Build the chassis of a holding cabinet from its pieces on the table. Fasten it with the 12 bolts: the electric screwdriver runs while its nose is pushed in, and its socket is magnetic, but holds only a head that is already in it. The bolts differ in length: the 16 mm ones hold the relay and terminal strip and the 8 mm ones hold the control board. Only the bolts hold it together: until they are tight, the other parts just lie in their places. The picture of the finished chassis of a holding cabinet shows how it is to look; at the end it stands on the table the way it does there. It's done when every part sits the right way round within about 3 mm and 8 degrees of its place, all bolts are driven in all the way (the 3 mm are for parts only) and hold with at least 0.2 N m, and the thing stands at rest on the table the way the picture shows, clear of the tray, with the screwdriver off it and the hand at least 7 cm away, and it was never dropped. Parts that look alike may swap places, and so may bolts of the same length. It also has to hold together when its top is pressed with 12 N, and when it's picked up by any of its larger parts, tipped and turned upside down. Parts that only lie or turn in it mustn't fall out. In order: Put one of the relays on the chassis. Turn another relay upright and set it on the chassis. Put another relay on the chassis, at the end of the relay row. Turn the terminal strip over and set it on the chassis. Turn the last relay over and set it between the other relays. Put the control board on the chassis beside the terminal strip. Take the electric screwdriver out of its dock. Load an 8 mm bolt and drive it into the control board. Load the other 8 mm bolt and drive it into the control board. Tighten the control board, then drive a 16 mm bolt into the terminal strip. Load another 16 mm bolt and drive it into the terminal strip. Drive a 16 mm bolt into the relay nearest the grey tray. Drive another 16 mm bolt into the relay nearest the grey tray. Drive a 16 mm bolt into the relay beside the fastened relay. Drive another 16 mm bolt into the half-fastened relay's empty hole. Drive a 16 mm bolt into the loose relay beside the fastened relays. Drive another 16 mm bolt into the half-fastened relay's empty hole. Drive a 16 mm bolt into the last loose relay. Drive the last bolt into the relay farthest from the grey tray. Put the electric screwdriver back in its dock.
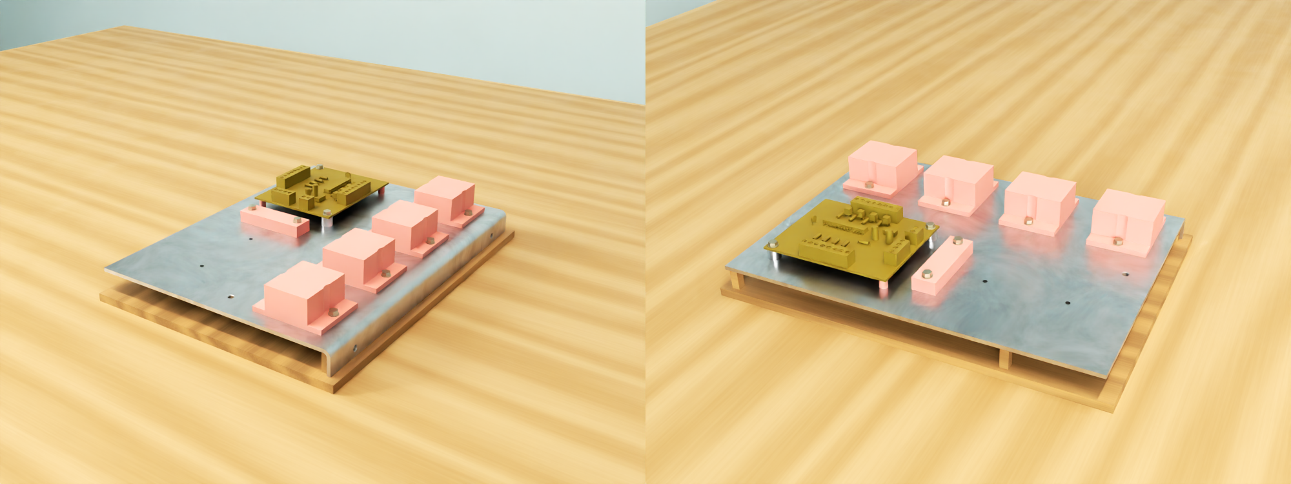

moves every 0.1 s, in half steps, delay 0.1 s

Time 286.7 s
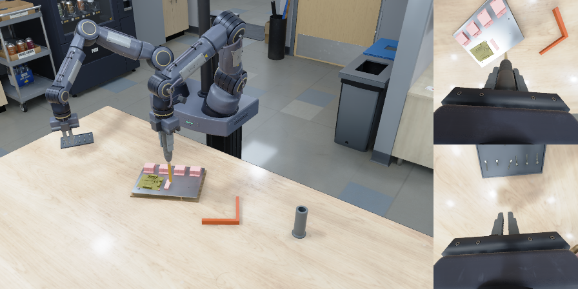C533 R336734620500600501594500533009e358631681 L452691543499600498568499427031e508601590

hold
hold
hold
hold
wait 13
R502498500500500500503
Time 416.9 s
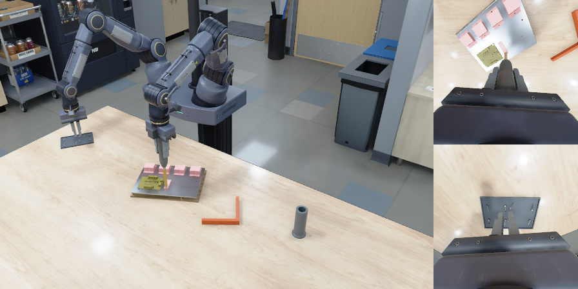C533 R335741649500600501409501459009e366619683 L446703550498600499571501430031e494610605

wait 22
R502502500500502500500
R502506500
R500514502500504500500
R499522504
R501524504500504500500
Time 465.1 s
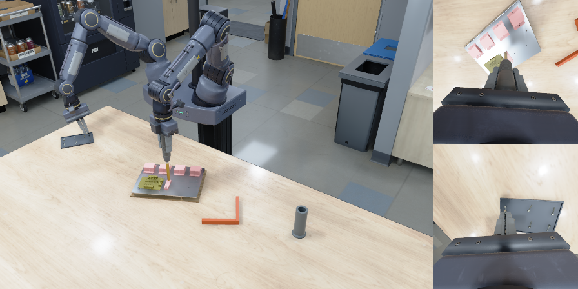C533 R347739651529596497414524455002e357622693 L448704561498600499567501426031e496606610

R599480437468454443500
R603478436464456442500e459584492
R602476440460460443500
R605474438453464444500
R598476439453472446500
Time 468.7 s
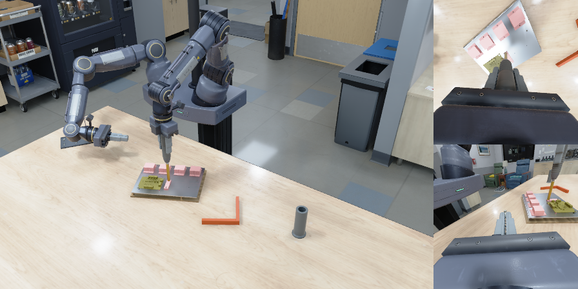C533 R401726616599512496496500400002e347672682 L448705561498600499568501427031e496606609

L501494502500494500500
L504494501500496502500
L504490501
L501488502
L501486502
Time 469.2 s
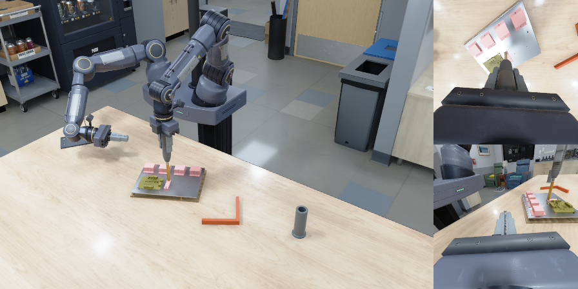C533 R401726616599512496496500400002e347672682 L448704561497600499571502430031e497605610

hold
hold
hold
L500496502500500498500
hold
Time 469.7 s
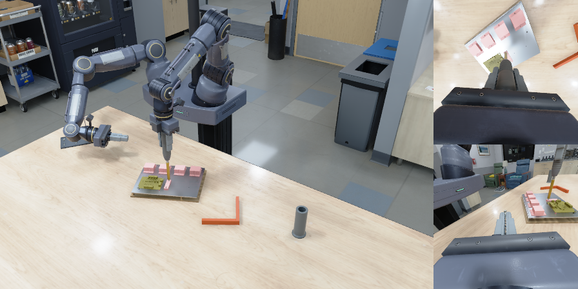C533 R401726616599512496496500400002e347672682 L448703561497600499571501430031e497605611

hold
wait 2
L501494502
L500488502
L497480505
L493474511
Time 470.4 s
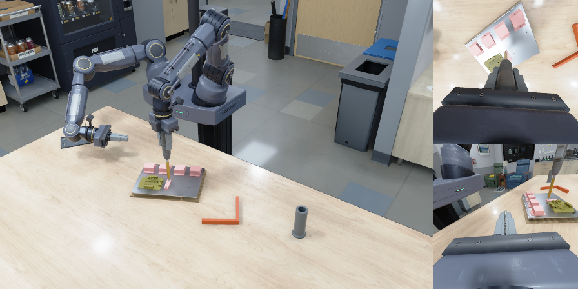C533 R401726616599512496496500400002e347672682 L448701561498600499571501430031e497604611

L485468519
L476468531
L462470549500502500500
L451472559
L443470569500502500500e488490518
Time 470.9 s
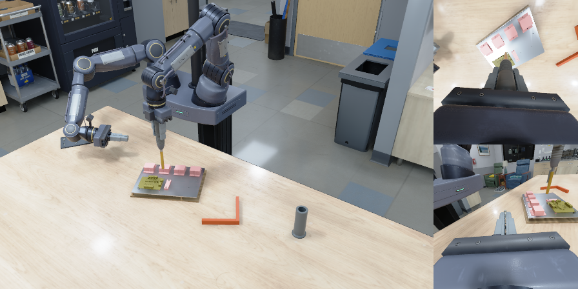C533 R401726616599512496496500400002e347672682 L441694569498600499571501429031e496601615

L440468574
L440472572500502500500
L439474570
L441474568500502500500
L440472570
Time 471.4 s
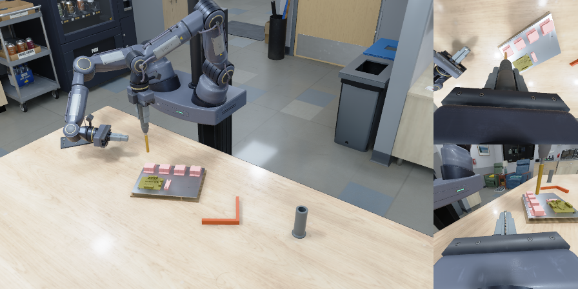C533 R401726616599512496496500400002e347672682 L424687588498600499570500428031e491598620

L442474573500502502500
L442474571
L443472569502502500500
L442472564
L450476554500502500500
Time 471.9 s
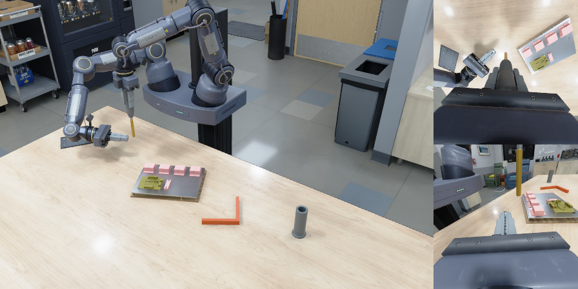C533 R401726616599512496496500400002e347672682 L407680607498600499569501427031e483597625

L465482543
R502498500 L479488530
L486492517
L494494507
L501496504500502500500
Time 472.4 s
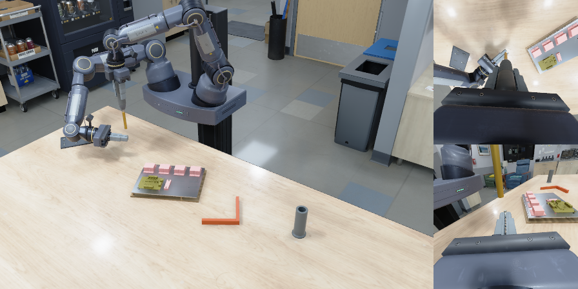C533 R401726616599512496496500400002e347672682 L399677615498600499568501427031e476597628

hold
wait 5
L502498500
L500508498
L501518494
L503524495
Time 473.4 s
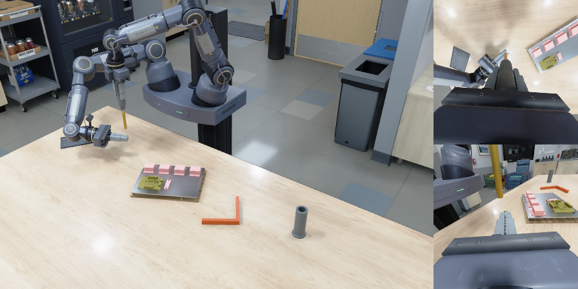C533 R401726616599512496496500400002e347672682 L399677615498600499567501426031e476597627

L503524497
L504520499
L504514499
L504510501
L504508501
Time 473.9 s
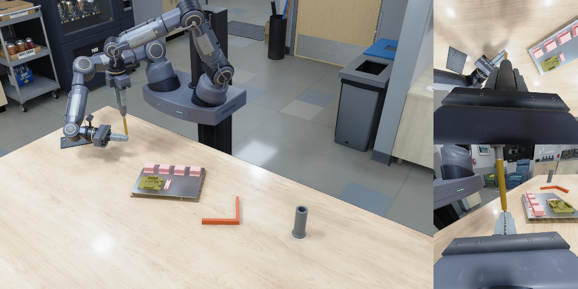C533 R401726616599512496496500400002e347672682 L400684614498600499567501426031e474599626

L504506501
L504508501
L502510500
L502510499
R502492500 L502508499
